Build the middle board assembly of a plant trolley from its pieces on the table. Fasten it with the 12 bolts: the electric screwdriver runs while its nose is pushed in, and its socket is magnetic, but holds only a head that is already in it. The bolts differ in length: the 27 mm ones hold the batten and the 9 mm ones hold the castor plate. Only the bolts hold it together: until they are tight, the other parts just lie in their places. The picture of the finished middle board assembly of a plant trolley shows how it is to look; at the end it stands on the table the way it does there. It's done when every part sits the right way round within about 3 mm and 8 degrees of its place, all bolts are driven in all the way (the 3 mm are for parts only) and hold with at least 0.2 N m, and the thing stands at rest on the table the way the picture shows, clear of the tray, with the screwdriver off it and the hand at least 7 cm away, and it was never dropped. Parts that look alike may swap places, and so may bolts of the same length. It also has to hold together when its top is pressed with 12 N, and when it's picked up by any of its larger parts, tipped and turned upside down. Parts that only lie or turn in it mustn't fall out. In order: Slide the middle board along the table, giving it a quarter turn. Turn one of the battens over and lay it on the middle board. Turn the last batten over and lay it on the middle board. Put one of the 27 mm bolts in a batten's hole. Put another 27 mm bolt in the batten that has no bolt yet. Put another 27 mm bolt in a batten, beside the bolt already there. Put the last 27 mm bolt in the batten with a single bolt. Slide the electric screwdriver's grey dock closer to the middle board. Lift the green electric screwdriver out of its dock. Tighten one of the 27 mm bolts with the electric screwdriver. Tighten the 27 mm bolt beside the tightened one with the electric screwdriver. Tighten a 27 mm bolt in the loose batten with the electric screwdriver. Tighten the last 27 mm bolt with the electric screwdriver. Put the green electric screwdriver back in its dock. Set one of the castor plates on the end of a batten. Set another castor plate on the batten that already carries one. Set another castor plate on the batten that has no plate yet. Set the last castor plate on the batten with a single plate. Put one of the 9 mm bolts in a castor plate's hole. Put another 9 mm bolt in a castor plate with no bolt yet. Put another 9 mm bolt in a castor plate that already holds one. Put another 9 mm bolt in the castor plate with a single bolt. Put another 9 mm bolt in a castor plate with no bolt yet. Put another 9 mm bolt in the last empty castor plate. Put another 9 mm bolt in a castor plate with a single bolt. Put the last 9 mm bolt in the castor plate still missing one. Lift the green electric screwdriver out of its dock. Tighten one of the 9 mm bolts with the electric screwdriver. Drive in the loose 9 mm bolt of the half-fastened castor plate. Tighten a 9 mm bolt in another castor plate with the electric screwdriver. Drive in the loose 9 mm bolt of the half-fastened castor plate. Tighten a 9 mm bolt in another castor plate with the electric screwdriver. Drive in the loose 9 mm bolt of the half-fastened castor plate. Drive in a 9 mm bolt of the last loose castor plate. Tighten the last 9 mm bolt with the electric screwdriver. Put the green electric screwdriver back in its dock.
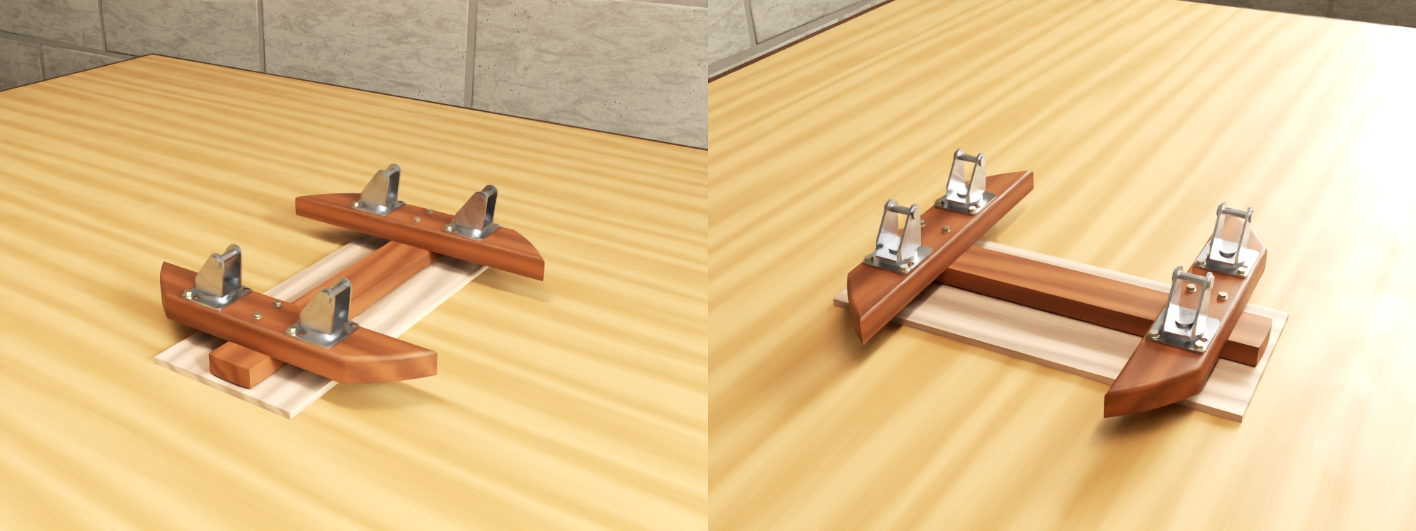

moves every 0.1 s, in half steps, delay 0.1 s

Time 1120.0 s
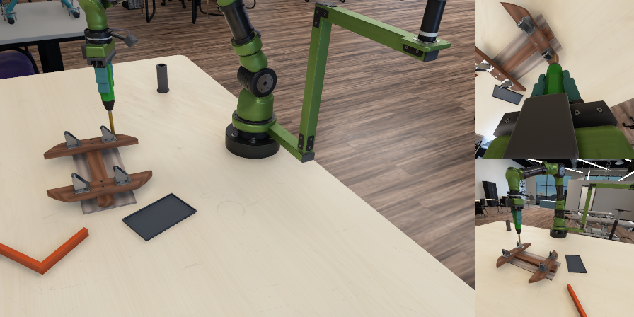C532 R414621526500600500503500600034e489542524

hold
hold
hold
hold
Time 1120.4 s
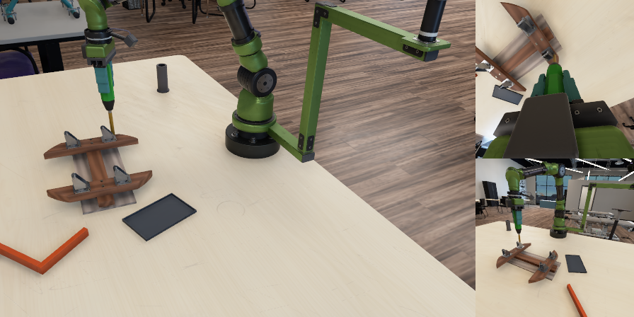C532 R414621526500600500503500600034e489542524

hold
hold
hold
hold
